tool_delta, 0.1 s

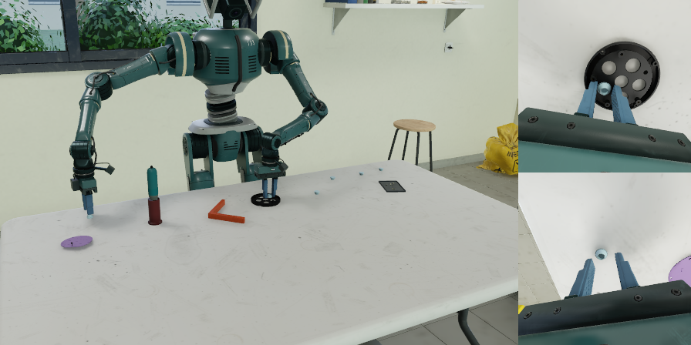R -575 694 1533, 0 100 -1, 54 -1 -84, 34. L 49 711 1727, 0 100 0, -94 0 -35, 24. Base. Camera 1491, 0 34 94, 100 -1 0

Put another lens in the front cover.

R500500500 L500500496500500500501 B500500500
